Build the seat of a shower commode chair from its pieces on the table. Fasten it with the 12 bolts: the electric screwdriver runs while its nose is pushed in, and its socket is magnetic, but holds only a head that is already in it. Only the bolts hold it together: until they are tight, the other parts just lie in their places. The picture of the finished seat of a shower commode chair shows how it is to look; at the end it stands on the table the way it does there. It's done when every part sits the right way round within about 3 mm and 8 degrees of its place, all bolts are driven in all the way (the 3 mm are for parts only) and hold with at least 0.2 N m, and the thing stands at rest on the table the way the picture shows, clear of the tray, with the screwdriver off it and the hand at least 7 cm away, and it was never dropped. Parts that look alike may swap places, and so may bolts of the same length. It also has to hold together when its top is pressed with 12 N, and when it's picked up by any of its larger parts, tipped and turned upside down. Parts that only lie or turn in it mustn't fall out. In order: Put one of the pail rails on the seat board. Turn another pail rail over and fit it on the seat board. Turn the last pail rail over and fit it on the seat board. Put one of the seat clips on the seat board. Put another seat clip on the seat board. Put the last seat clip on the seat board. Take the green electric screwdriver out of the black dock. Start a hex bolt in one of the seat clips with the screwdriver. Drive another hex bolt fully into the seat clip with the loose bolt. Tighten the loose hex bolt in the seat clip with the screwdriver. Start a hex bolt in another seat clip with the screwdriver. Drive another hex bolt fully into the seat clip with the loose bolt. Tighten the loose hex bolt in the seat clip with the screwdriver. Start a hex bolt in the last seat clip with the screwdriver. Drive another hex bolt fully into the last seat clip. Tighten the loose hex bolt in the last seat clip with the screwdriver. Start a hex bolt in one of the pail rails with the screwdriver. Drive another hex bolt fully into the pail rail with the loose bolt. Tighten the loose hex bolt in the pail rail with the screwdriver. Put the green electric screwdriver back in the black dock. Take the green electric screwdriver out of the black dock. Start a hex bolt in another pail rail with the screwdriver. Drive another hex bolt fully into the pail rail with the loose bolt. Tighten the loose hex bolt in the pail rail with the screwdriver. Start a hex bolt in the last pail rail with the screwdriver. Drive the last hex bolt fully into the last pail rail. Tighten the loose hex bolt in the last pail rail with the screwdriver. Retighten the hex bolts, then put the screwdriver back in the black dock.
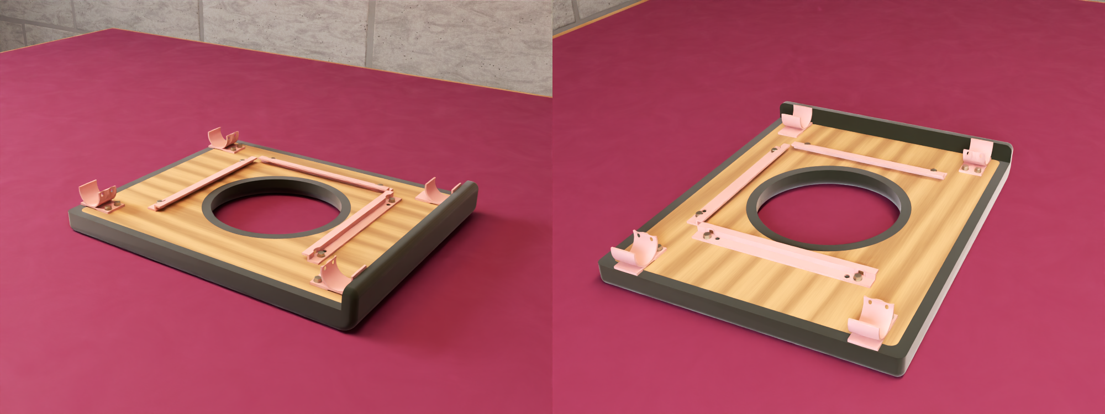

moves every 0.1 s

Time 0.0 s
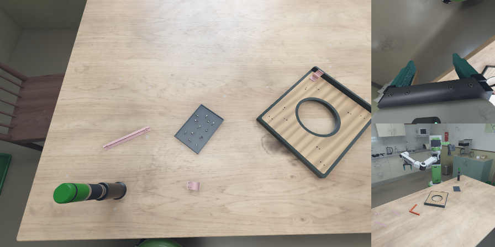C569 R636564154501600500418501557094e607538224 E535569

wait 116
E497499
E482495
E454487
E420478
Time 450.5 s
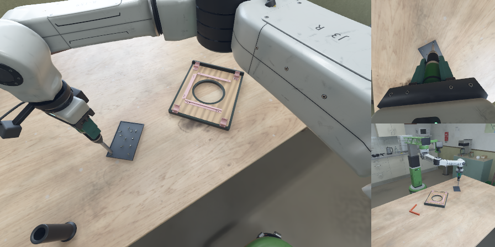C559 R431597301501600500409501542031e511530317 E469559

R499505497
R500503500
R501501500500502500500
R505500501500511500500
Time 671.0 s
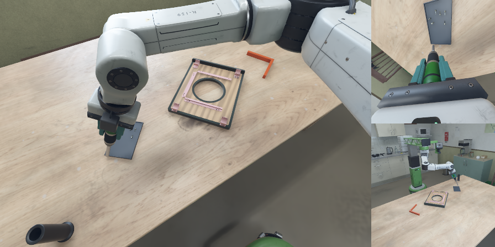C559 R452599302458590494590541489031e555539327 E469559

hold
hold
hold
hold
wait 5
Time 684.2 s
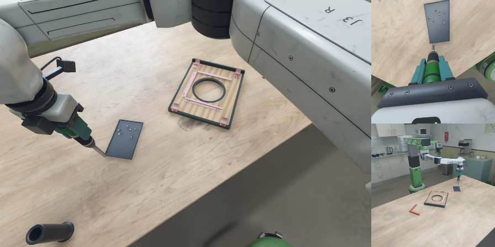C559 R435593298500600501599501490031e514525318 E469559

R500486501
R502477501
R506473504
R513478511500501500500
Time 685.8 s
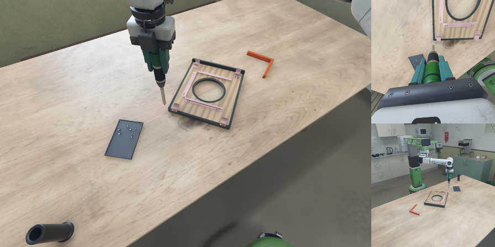C559 R485581345499600500598501480031e565518327 E469559

R527502527500502499500
R517511517
R508514508
R503509502
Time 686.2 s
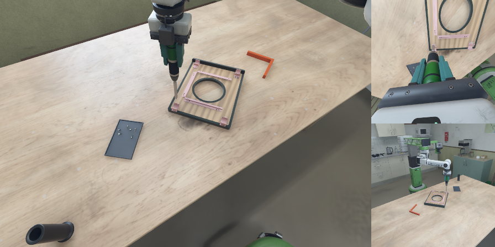C559 R493585353500600500598500478031e570520327 E469559

hold
hold
hold
hold
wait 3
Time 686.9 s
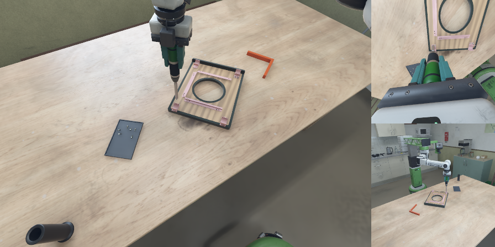C559 R493586353500600500598500478031e570521327 E469559

hold
hold
hold
hold
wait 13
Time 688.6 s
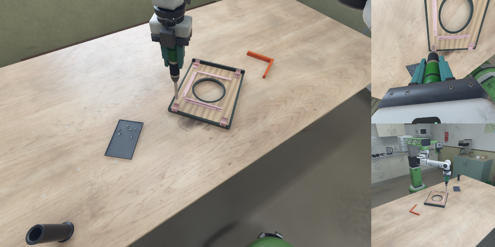C559 R493586353500600500598500478031e570521327 E469559

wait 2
R500499499
R500501499
R500503500
R499504501
R499503501
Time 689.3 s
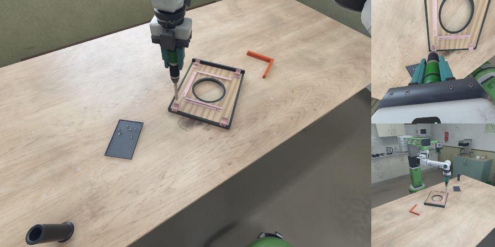C559 R493587353500600500598500478031e570521327 E469559

R500503500
R500504500
R500505500
R499504500
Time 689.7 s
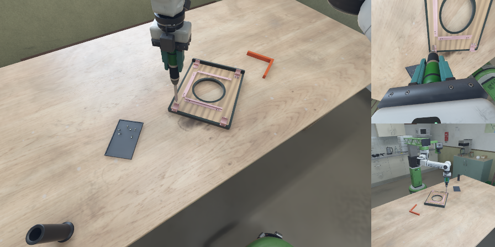C559 R493589353500600500598500478031e570523327 E469559

R500503499
R500501499
R500501499
hold
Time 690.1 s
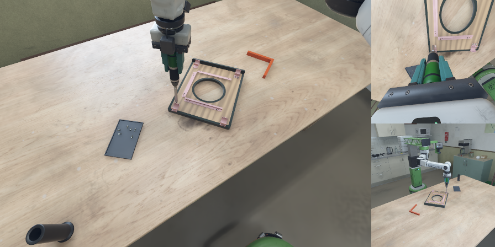C559 R493591353500600500598500478031e570523327 E469559

R500501499
R500501499
R500502499
R500499500
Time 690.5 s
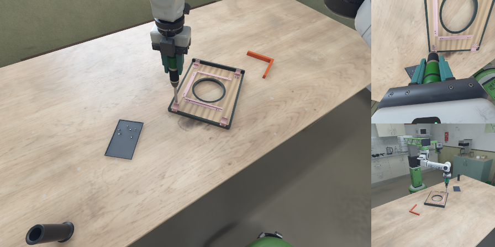C559 R492592353500600500598500478031e570524327 E469559

hold
hold
hold
hold
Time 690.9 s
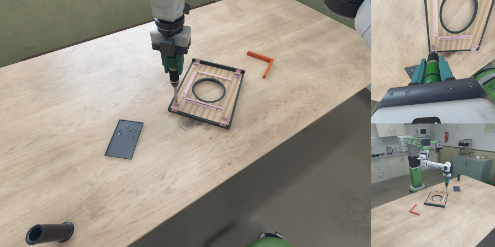C559 R492592353500600500598500478031e570524327 E469559

hold
hold
hold
hold
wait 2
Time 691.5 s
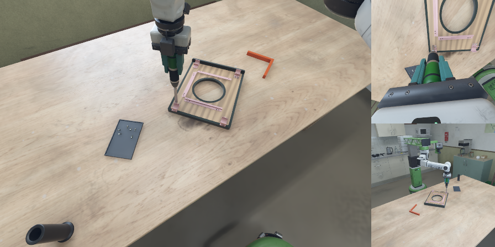C559 R492592353500600500598500478031e570524327 E469559

hold
R500499499
hold
R500499498
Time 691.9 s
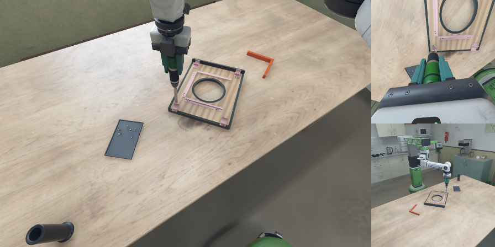C559 R492592353500600500598500478031e570524327 E469559

hold
R499500499
hold
R500500501
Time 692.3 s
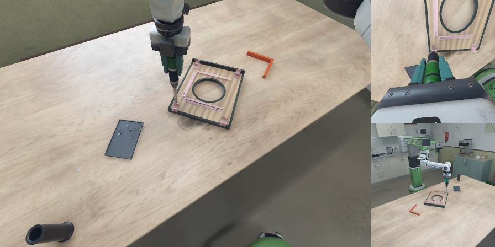C559 R492592353500600500598500478031e569524327 E469559

R501501501
hold
R500499500
hold
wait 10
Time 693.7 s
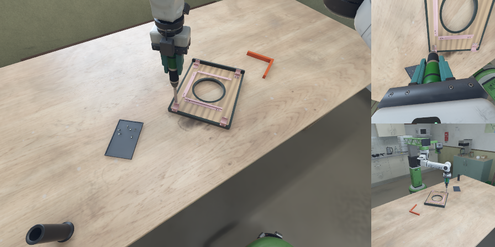C559 R492592353500600500598500478031e570524327 E469559

hold
hold
R500499499
hold
R499499498
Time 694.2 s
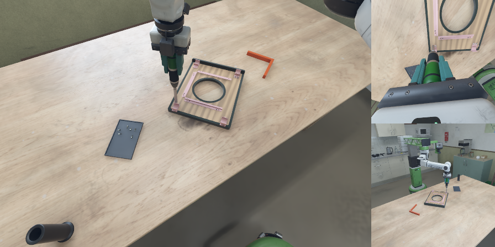C559 R492592353500600500598500478031e570524327 E469559

hold
R500500499
hold
hold
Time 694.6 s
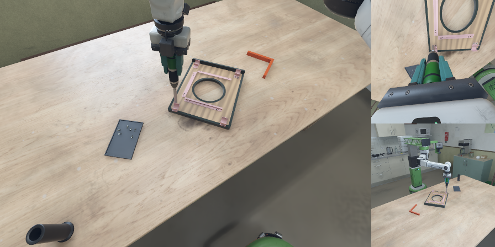C559 R492592352500600500598500478031e570524327 E469559

R500501500
hold
R500499500
hold
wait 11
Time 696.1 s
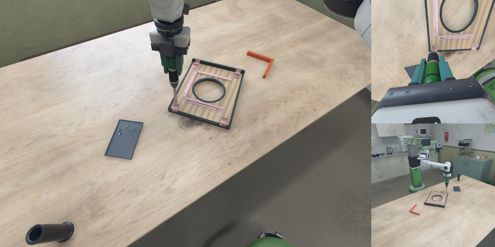C559 R492592352500600500598500478031e570524327 E469559

hold
hold
R501499499
R501500499
R500500499
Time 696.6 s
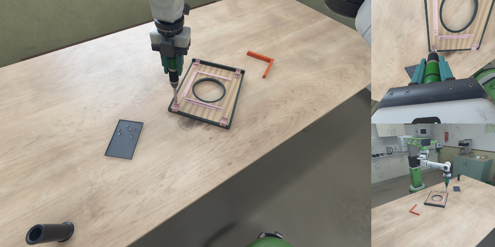C559 R492592352500600500598500478031e570524327 E469559

R499500500
hold
R499501500
R499502500
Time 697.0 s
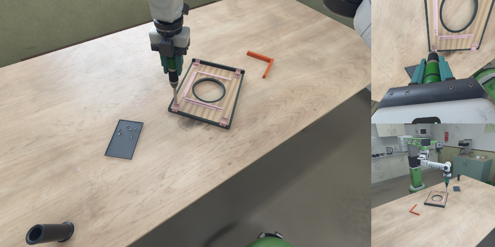C559 R492592352500600500598500478031e569524327 E469559

R500499500
hold
hold
hold
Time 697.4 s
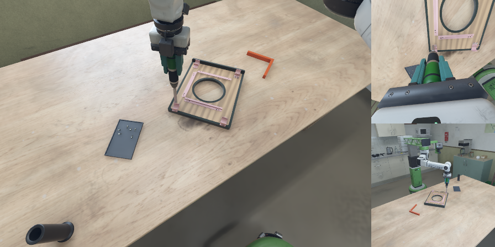C559 R492591352500600500598500478031e569524327 E469559

hold
hold
hold
hold
hold
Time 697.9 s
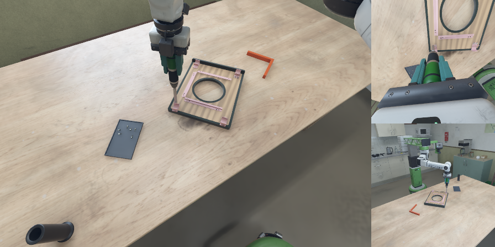C559 R492592352500600500598500478031e569524327 E469559

hold
hold
R499499499
hold
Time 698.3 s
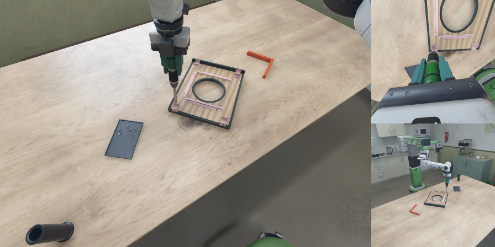C559 R492592352500600500598500478031e569524327 E469559

R499499500
hold
R500500500
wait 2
R500501499
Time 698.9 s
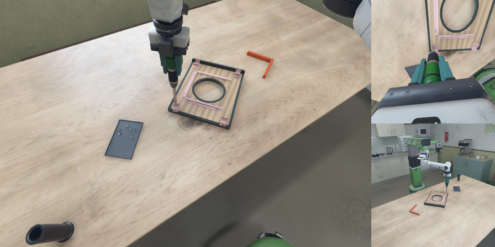C559 R491592352500600500598500478031e569524327 E469559

hold
R500499500
hold
hold
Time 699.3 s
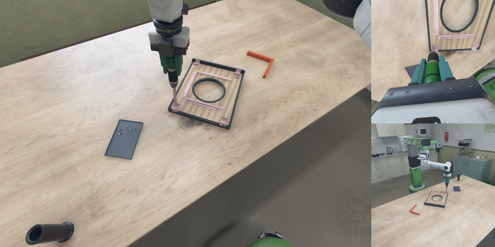C559 R492592352500600500598500478031e569524327 E469559

hold
hold
hold
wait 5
R500499499
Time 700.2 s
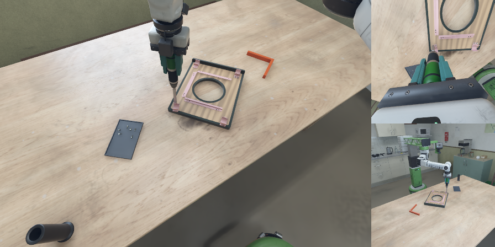C559 R491592352500600500598500478031e569524327 E469559

hold
R500499498
hold
hold
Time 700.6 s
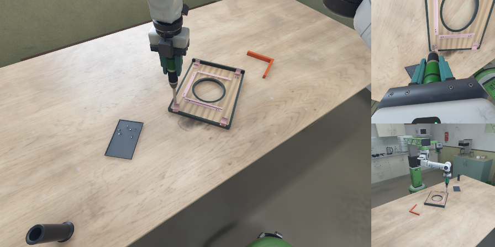C559 R491592352500600500598500478031e569524327 E469559

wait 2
R500499500
R500500500
R501501500
R501501500
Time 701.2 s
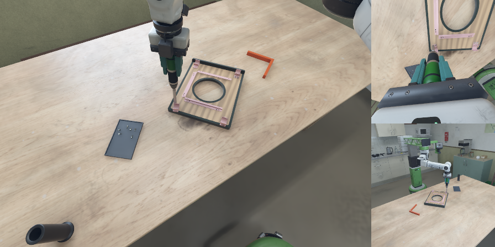C559 R492592352500600500598500478031e569524327 E469559

R501501500
R500501500
hold
R500499500
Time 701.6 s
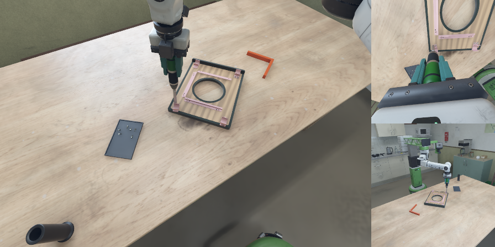C559 R492593352500600500598500478031e569524327 E469559

hold
hold
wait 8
R501500502
hold
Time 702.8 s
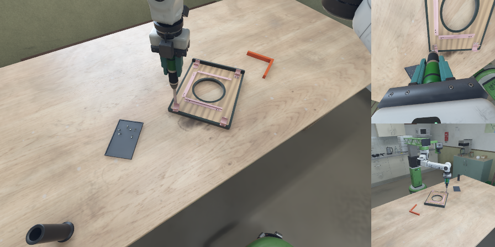C559 R492593352500600500598500478031e569524327 E469559

R499500498
R499500497
R502500499
R502500501499500501500
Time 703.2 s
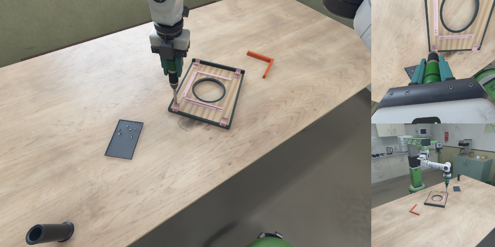C559 R492593352500600501598501478031e570524327 E469559

R499500501
R497500500
R500500498
R502500497
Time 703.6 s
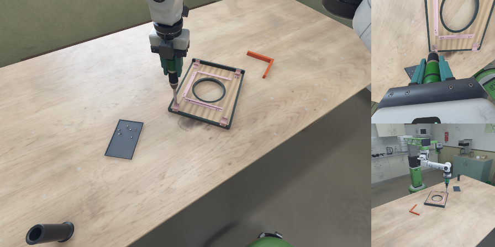C559 R492593352500600501598500478031e569524327 E469559

R502501498
hold
R500503500
R500504500
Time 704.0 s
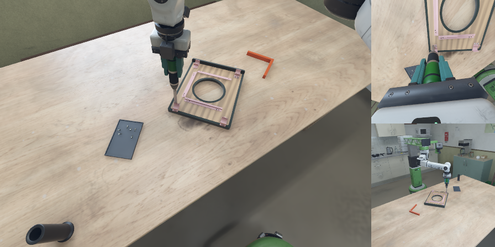C559 R492593352499600501598501478031e570524327 E469559

R499504500
R499504500
R499504501
hold
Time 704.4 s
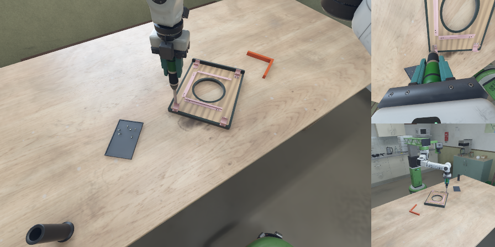C559 R492594352500600500598500478031e569525327 E469559

R500504500
hold
hold
hold
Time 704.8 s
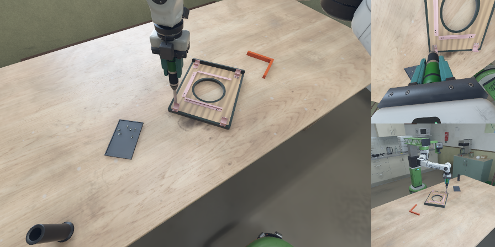C559 R492594352500600500598500478031e569525327 E469559

hold
hold
hold
hold
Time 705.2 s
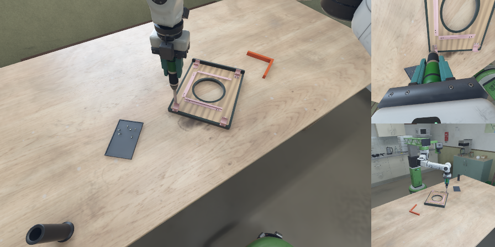C559 R492594352500600500598500478031e569525327 E469559

hold
R500504500
hold
hold
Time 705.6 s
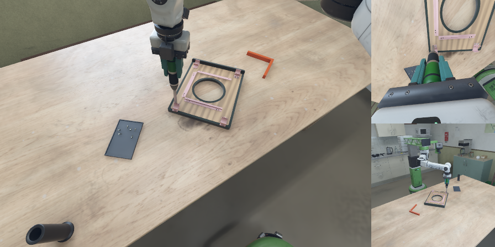C559 R492594352500600500598500478031e569525327 E469559

hold
hold
hold
hold
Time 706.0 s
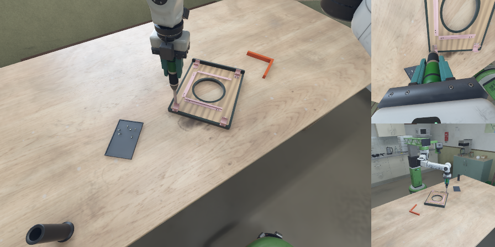C559 R492594352500600500598500478031e569525327 E469559

hold
hold
R500503499
hold
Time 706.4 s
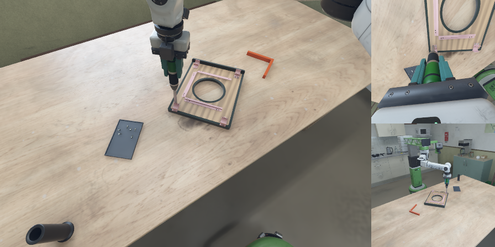C559 R492594352500600501598500478031e569525327 E469559

hold
R500504500
hold
hold
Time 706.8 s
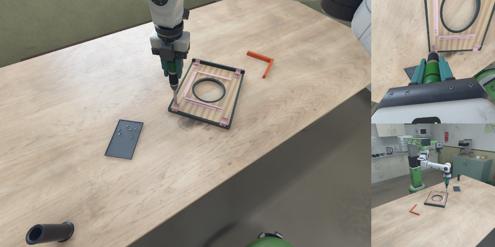C559 R492594352500600501598500478031e569525327 E469559

hold
hold
hold
hold
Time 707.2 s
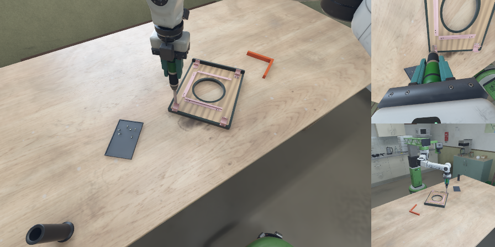C559 R492594352500600501598500478031e569525327 E469559

R500503500
hold
hold
hold
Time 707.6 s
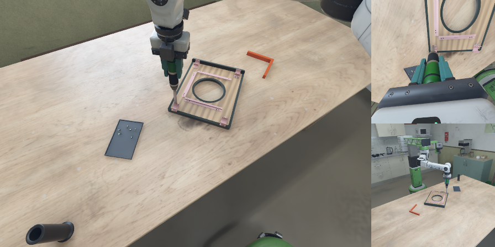C559 R492595352500600501598500479031e569525327 E469559

R500503500
hold
hold
hold
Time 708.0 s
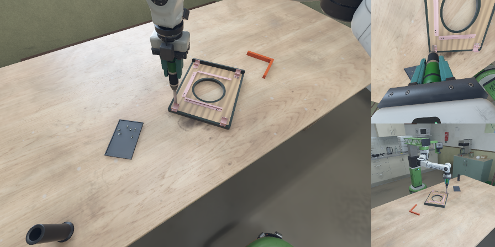C559 R492595352500600500598500478031e569525327 E469559

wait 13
R500502500
R500500500
R504499501499500503500
R509499504497500507500
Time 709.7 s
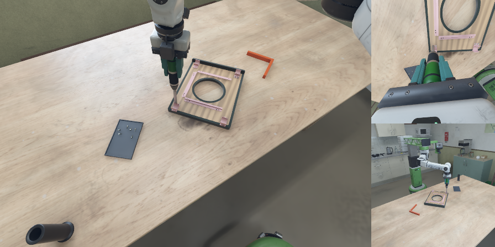C559 R492594352499600500598501479031e570525327 E469559

R515501508494500512500
R521503511492501516500
R524505512490501519500
R525508513490500521500
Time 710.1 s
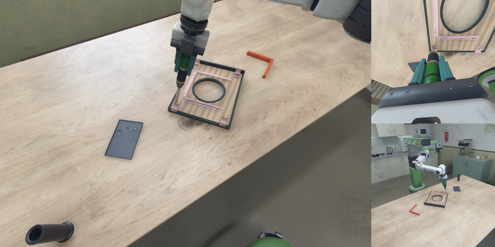C559 R501595357476596489595521476031e586535323 E469559

R521508511491500519500
R516507508494500515500
R509502505496500509500
R504495502498500505500
